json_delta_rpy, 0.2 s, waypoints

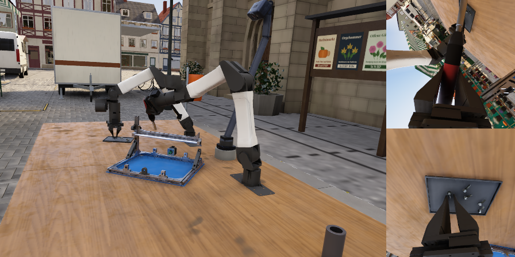R 444 -427 17, -1 0 -100, -99 13 1, 13. L 319 -180 201, 55 -80 -25, 54 56 -63, 31. Camera 655 1112 408, -39 -90 -21, -92 39 5

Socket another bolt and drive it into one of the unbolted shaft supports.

{"right": {"position": {"x": -0.1, "y": 0.0, "z": -1.9}}, "left": {"position": {"x": 0.1, "y": 0.1, "z": 0.1}, "rotation": {"roll": 0.1, "pitch": 0.0, "yaw": 0.0}, "grip": 0.28}}
